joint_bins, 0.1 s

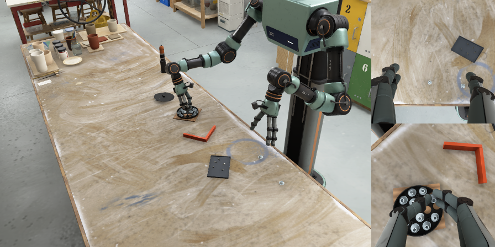R joints 29 12 61 33 -102 -44, 525 -244 71, -17 40 -90, 77 63 13, 3, tips 0 -11 145, 12 7 146, -12 12 147. L joints 12 30 120 26 -108 92, 503 359 257, 36 10 -93, -14 -98 -16, 126, tips 0 75 145, 12 -74 147, -12 -74 147. Torso joints 781. Base. Camera 1242 1251 1108, -34 -75 -57, -89 45 -6

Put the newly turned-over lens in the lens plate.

129 128 124 127 131 126 0 128 128 128 128 128 128 128 128 128 128 128 128 128 128 128 255 128 128 128 128 128 128 128 128 128 128 128 128 128
